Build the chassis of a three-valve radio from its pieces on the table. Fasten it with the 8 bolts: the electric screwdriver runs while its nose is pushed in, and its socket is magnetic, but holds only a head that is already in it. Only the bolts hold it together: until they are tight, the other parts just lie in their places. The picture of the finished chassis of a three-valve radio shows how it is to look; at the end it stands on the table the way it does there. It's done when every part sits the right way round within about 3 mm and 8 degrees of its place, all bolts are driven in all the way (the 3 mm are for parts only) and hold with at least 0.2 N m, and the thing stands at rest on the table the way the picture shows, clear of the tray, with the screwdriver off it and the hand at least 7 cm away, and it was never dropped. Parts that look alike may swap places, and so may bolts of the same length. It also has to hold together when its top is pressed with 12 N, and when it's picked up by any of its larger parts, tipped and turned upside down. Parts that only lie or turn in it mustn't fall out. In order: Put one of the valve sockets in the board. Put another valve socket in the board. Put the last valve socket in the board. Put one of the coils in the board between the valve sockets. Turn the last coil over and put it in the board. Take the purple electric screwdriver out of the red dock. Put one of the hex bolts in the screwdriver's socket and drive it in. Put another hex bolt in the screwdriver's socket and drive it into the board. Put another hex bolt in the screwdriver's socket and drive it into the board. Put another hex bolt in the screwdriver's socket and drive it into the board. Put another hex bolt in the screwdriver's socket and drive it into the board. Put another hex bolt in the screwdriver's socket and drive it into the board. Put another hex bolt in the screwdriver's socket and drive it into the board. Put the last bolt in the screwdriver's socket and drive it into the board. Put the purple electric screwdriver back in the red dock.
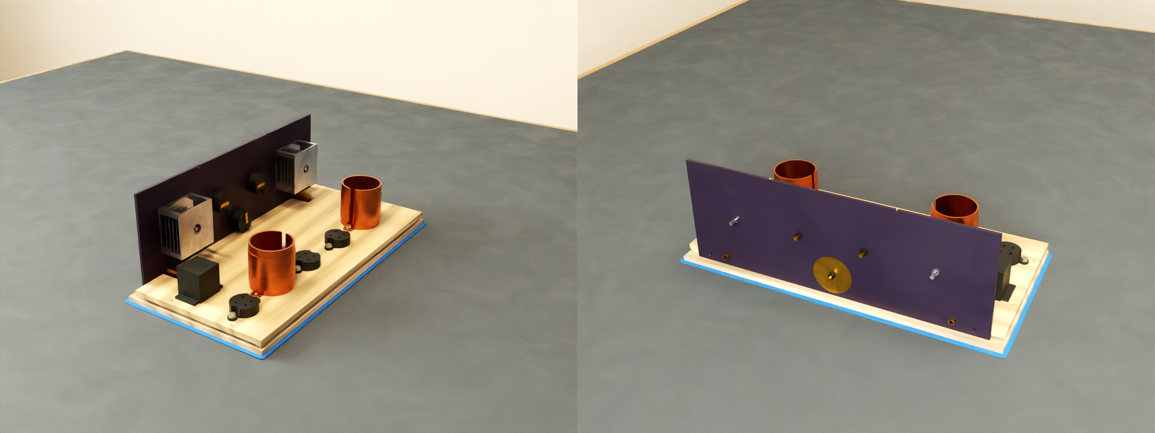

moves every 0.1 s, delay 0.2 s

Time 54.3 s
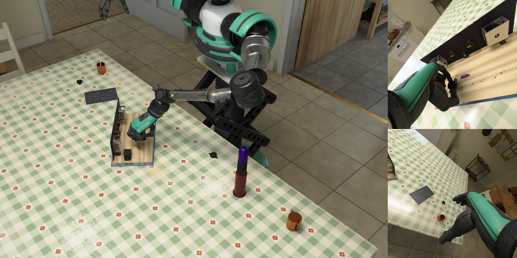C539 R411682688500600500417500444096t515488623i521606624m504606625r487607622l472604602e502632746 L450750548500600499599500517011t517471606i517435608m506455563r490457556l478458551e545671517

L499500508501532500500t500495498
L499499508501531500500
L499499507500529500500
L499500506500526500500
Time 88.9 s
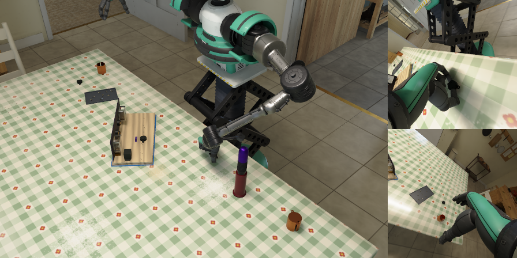C539 R411682688500600500417500444096t515488623i521606624m504606625r487607622l472604602e502633746 L520762534500600501507500400012t517472606i518435608m506455563r489457556l478458551e586669520

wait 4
L499496500
L498487499500501500500
L490481499500504500500
L472483499500510500500
L456489498500515500500
L448494497500518500500
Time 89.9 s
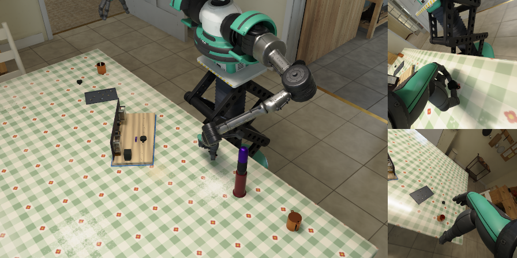C539 R411681688500600500417500444096t515488623i521606624m504606625r487607622l472604602e502633746 L514756534500600500501500400012t517472606i518435608m506455563r489457556l478458551e582668519

L446496497500519500500e432498493
L446495498500520500500
L446494498499519500500
L446495498499519500500
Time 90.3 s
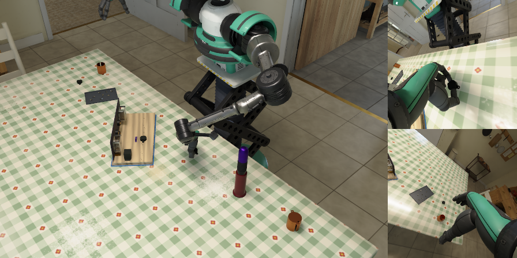C539 R411681687500600500417500444096t515488623i521606624m504606625r487607622l472604602e502632746 L492754532501600501474501404012t517472606i518435608m506455563r489457556l478458551e555667515

L446495498499519500500e435505519
L447495498500519501500
L450496497500518501500
L456497498499516500500
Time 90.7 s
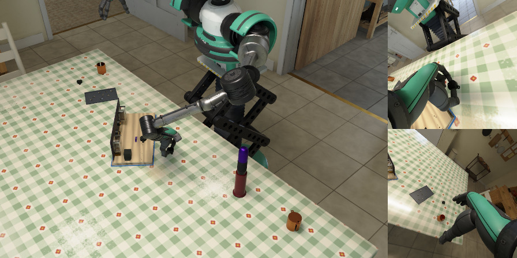C539 R411682688500600500417500444096t515488623i521606624m504606625r487607622l472604602e502632746 L472752531501600501451501413012t517472606i518435608m506455563r489457556l478458551e527670522

L463499498499513500500
L471503498499511501500
L480509498499508501500
L490513498
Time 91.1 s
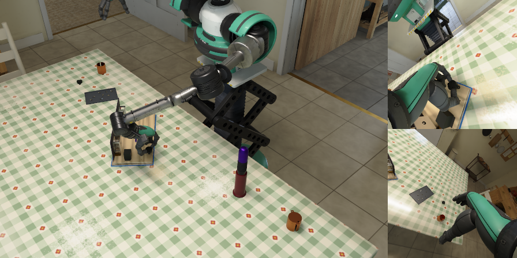C539 R411682688500600500417500444096t515488623i521606624m504606625r487607622l472604602e502632746 L455751530501600502434502425011t517472606i518435608m506455563r489457556l478458551e507677538

L497512499
L500507498
hold
L500500499499500500500
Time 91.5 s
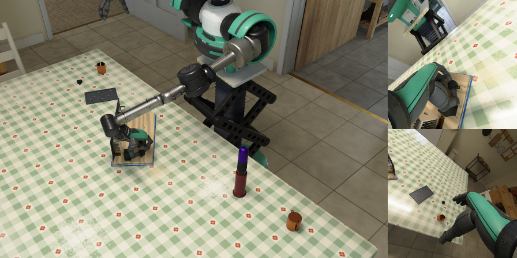C539 R411682688500600500417500444096t515488623i521606624m504606625r487607622l472604602e502632746 L451755530500600501430501429011t517472606i518435608m506455563r489457556l478458551e501682546

hold
hold
hold
hold
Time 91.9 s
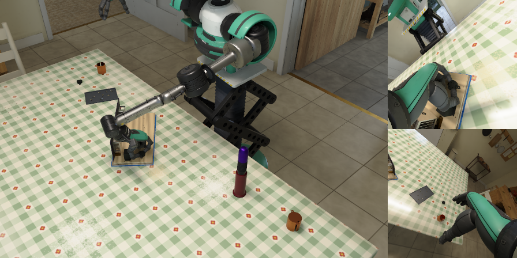C539 R411682688500600500417500444096t515488623i521606624m504606625r487607622l472604602e502632746 L451756530500600500430500429011t517472606i518435608m506455563r489457556l478458551e501682547

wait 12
L500501500
L500503500
L500504501
L499504501
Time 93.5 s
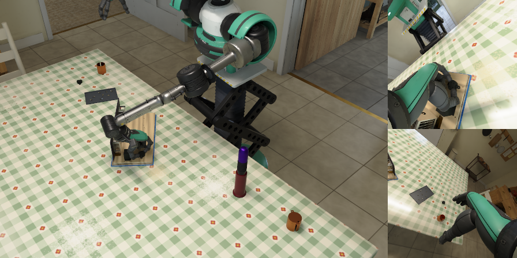C539 R411682688500600500417500444096t515488623i521606624m504606625r487607622l472604602e502632746 L451756530500600500430500429011t517472606i518435608m506455563r489457556l478458551e501682547

L500505501
L501505501
L501503500
L500499500
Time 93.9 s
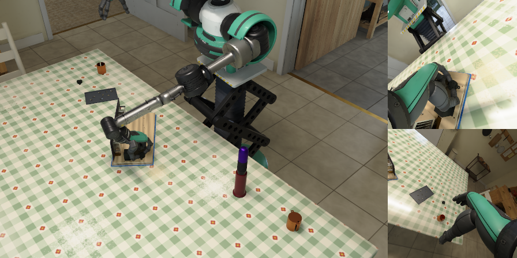C539 R411682688500600500417500444096t515488623i521606624m504606625r487607622l472604602e502632746 L451758530500600500430500429011t517472606i518435608m506455563r489457556l478458551e500684550

Le496503508
hold
L500500500t499495498
hold
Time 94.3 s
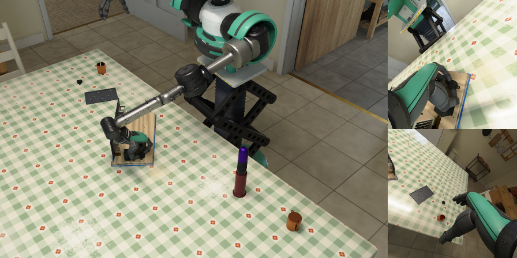C539 R411682688500600500417500444096t515488623i521606624m504606625r487607622l472604602e502632746 L451758530500600500430500429011t517472606i518435608m506455563r489457556l478458551e499685552

L500500500
Lt500495498
hold
hold
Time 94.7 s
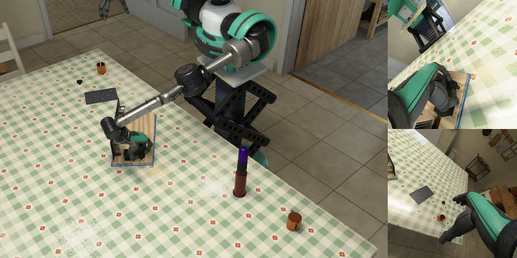C539 R411682688500600500417500444096t515488623i521606624m504606625r487607622l472604602e502632746 L451758530500600500430500429011t516472606i518435608m506455563r489457556l478458551e498685553

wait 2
Lt500497499i501506498
Lt500499500i500501500e497502505
Lt500501500i500499500
Lt500502500i500499500
Lt500503500i500498499
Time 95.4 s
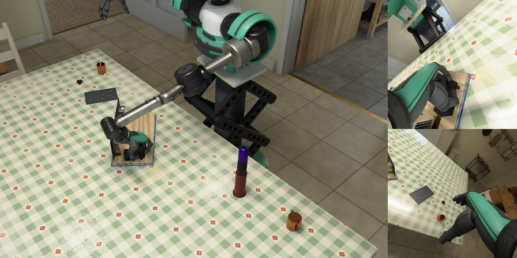C539 R411682688500600500417500444096t515488623i521606624m504606625r487607622l472604602e502632746 L450758530500600500430500429012t516472607i517435608m506455563r489457556l478458551e498686554

Lt500503500i500498499
Lt499504500i499496500
Lt500502499m500501503r500501503l500501502
Lm500501506r500500504l500502504
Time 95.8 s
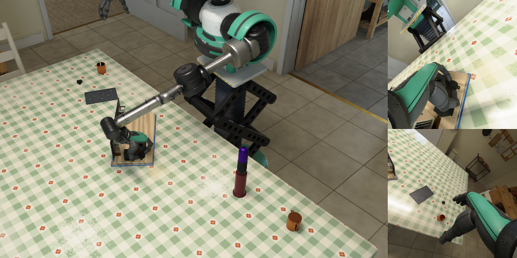C539 R411682688500600500417500444096t515488623i521606624m504606625r487607622l472604602e502632746 L450758530500600500430500429017t516475607i517432607m506455563r489457555l478458551e498686554

Li500499500m500500507r500501505l500502504
Lm500500506r500501505l500501505
Lm500500506r500501505l500501505
Lr501501504
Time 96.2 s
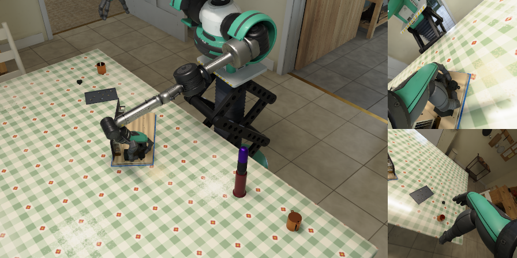C539 R411682688500600500417500444096t515488623i521606624m504606625r487607622l472604602e502632746 L450758530500600500430500429019t516477606i517430608m506456569r489458560l478460555e498686554

Lr501501503
hold
Lr500501501
hold
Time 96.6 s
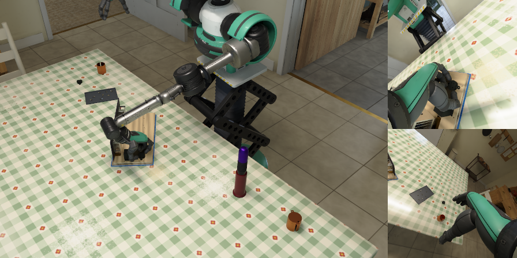C539 R411682688500600500417500444096t515488623i521606624m504606625r487607622l472604602e502632746 L450758530500600500430500429019t516477606i517429608m506456574r490460566l478461559e498686554

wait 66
Ri499500500m500493500r500499500
Ri497500500m500467494r500480501l501492504
Ri495500500m501444473r501448487l503463506
Ri495500500m502449457r502437457l507439486
Rm501472460r502457447l506446460
Rm501492478r502485460l505473455
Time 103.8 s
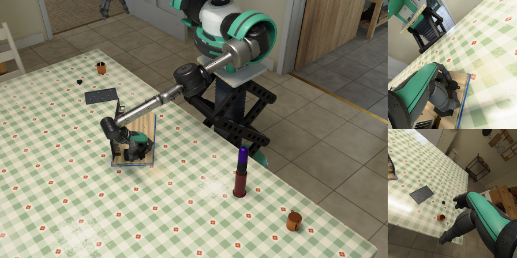C539 R411682688500600500417500444079t515488623i517605624m505560610r488568617l473580609e502632746 L450758530500600500430500429019t516477606i517429608m506456574r490460566l478461559e498686554

Rm501498493r501499486l501496473
Rm500499495r500500498l500500491
Rr500500498
Rl500500498
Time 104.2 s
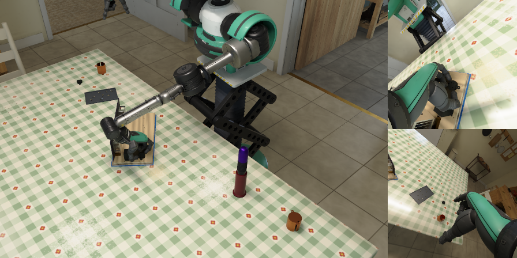C539 R411682688500600500417500444072t515488623i515605624m506544579r490540569l479539564e502632746 L450758530500600500430500429019t516477606i517429608m506456574r490460566l478461559e498686554

Rm500500499
Rr500500498l500500498
Rl500500498
hold
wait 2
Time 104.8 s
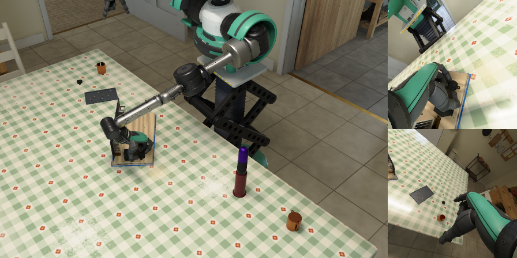C539 R411682688500600500417500444072t515488623i515605624m506543575r490540566l478539560e502632746 L450758530500600500430500429019t516477606i517429608m506456574r490460566l478461559e498686554

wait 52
R499501500t500503501i500491502 L500499500e502498495
R494505498t500509502i500486502e492504503 L501493500500499500500e512488474
R490510496500501500500t500511501i500484497e485509505 L502487500500498500500
R484516494500502500500t500512501i500488493 L506482503500492500500
R479521494500502500500t500509498i500489486 L510479507500485500500
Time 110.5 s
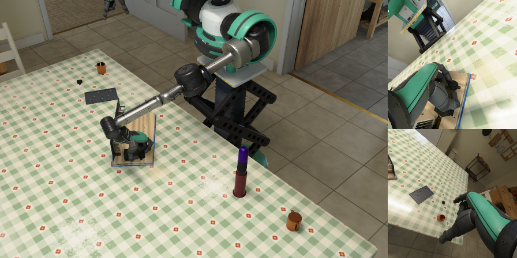C539 R409684687500600500417500444057t515496625i515591625m506543575r490540566l478539560e499634747 L451756530500600500431500428019t516477606i517429608m506456574r490460566l478461559e502682546

R475525493500502500500t500509493i501491486 L515476509501480500500e539476457
R470529492500503501500t500511485i500497492 L518476510501475500500
R466533491500503501500t500511485i500499497 L519475509501470500500
R464535490500503501500t501511498i501494497m500500498r500501499l501500499 L519476504501469500500
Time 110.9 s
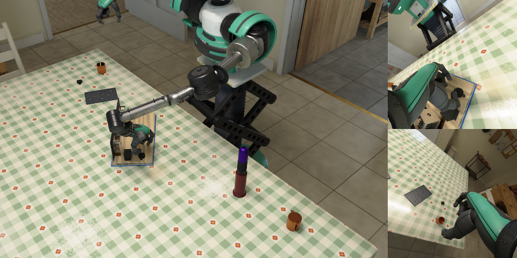C539 R400692684501600500415500447039t516507621i516579610m506543575r490540566l478539560e486634746 L455748533500600499448500415019t516477606i517429608m506456574r490460566l478461559e517672528

R464536489500504501500t501515501i503484493m500500497r500501498l501500497 L518476498501469500500e548485476
R463536488500504501500t502521499i504479490m500500497r500500497 L518476493501468500500
R463536489500503501500t499496493i499506501m500500501r500500501l500500501 L519476492501468500500
R463536489500503501500t499489494l500500502 L519476493501469500500
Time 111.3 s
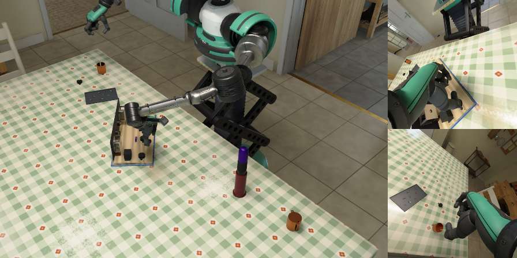C539 R385707680500600500413500451018t517523614i518568605m506543572r490540564l479539558e468641743 L463738534500600499489499401019t516477606i517429608m506456574r490460566l478461559e538666518

R463536489500504501500r500500502 L519476493501470500500e550488493
R463536490501504501500r500500501 L522474488501471500500
R463535490500504501500 L526473484501472500500
R464534490500503502500 L528472482500473500500
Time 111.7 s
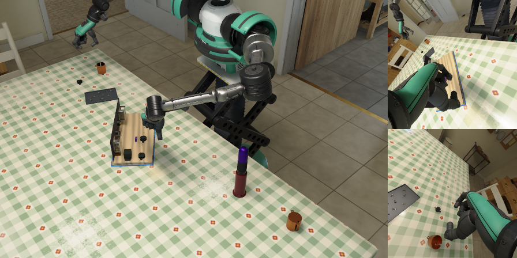C539 R370722675501600500411501455028t516517607i516577607m506543574r490540566l479539559e453659739 L471728531500600500534500406019t516477606i517429608m506456574r490460566l478461559e559662515

R468533491500503502500 L528472482500474500500
R478529494 L528472481500475500500
R489524497 L528472481501475500500
R496513500 L528472481500475500500
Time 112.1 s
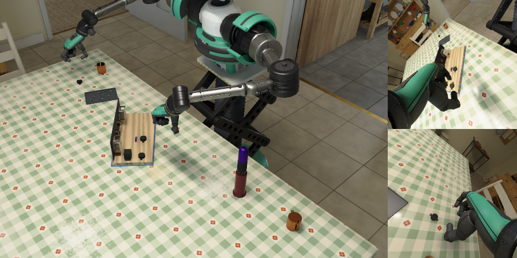C539 R356737671501600499409500459030t516516607i516578607m506543574r490540566l479539559e445677730 L482716524500600500567500426019t516477606i517429608m506456574r490460566l478461559e580662518

L527473482500476499500
R500500500 L523478485500480499500
L517484489500485500500
L508491494500492500500
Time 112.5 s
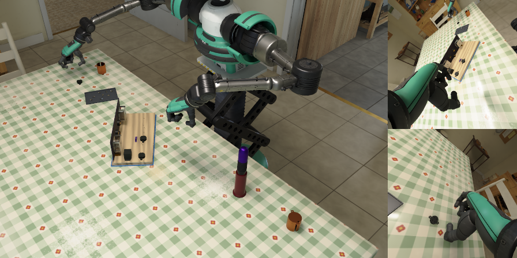C539 R354742671500600500409500459030t516516607i516578607m506543574r490540566l479539559e445679729 L494705516500600500589500454019t516477606i517429608m506456574r490460566l478461559e595664525

hold
hold
L500500500
hold
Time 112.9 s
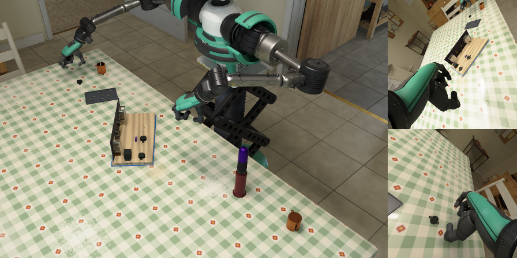C539 R354742670499600500409499459030t516516607i516578607m506543574r490540566l479539559e445679729 L497702514500600500593500464019t516477606i517429608m506456574r490460566l478461559e598665526

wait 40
Ri500499501
R502505499500502500500t501504499i501495500
R504513497500504500500
R508524495500507500500t500504500
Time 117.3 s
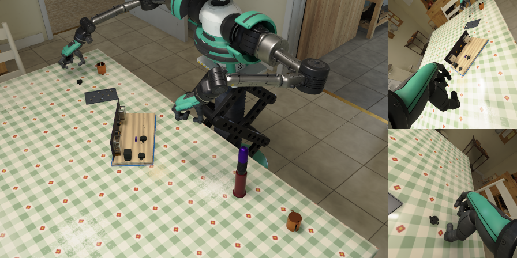C539 R354742670499600500408499460028t516517607i516576608m506543574r490540566l479539559e445679729 L497702514500600500593500463019t516477606i517429608m506456574r490460566l478461559e598665526

R510531494500509500500t500503499i500497499
R510531495500508500500t501508499i501492498m500500497r500500497l500500498
R506525497500505500500t501512497i502488496l501500497
R503515499t500498500i499503501m501500500r500500499l500500499
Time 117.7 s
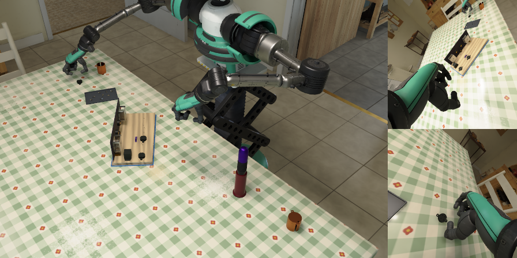C539 R358754668500600500405500470020t516522606i517570606m506544573r490540565l479539559e445683728 L497702514500600500593500463019t516477606i517429608m506456574r490460566l478461559e598665526

R501506500i499507502m500500502r500500502l500500502
Rl500500502
R500500500t500497501m500500502
Rm500500501
